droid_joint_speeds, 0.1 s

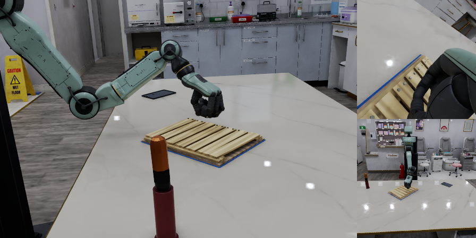R joints -20 26 97 -24 -92 26, 692 151 54, 0 -7 -100, 97 -26 2, 0, tips 23 49 129, 25 64 131, 8 53 80, -13 50 71. Torso joints 521. Base. Camera 870 -999 445, -23 92 -32, 97 22 -5

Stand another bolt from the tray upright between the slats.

[0.29, 0.11, -0.22, -0.15, 0.01, 0.08, 1.00, 0.000, 0.000, 0.000, 0.000, 0.000, 0.000, 0.000, 0.000, 0.000, 0.000, 0.000, 0.000, 0.000, 0.000, 0.000, 0.00]
